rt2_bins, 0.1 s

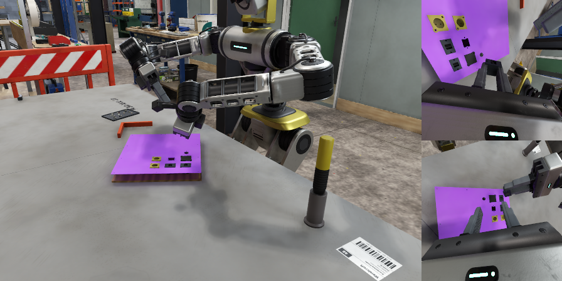R 411 5 196, -27 60 -75, 37 78 50, 43. L 401 123 136, -31 -65 -69, -66 -38 65, 21. Base. Camera 836 921 485, -50 -77 -39, -84 55 0

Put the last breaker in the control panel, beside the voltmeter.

0 128 128 128 128 128 128 154 127 114 132 110 112 112 230 128 128 128
